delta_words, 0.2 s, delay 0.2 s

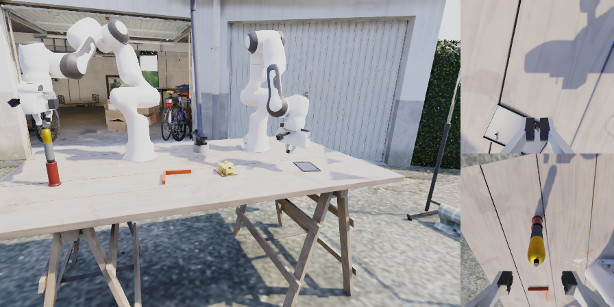R -725 177 1035, 0 100 -1, -18 1 98, 60. L 312 358 1318, -17 98 -12, -57 0 82, 6. Camera 448, 1 28 96, 100 -2 0

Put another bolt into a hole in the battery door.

R right 0 L left 63 up 9 near 20 tipnear 4 cw 34 tipleft 12 close 6
